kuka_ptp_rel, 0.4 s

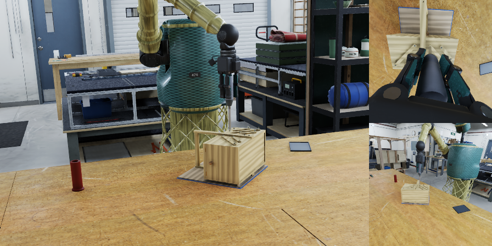R joints 134 1 41 92 -35 -56 8, 732 112 329, 0 0 -100, -69 72 0, 32. Torso joints 673. Base. Camera 2517 -99 626, -97 1 -22, 3 100 -5

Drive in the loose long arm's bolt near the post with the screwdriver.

PTP_REL {A1 0.04, A2 0.10, A3 -0.10, A4 0.24, A5 -0.06, A6 0.18, A7 0.00}
GRIP(22.8)
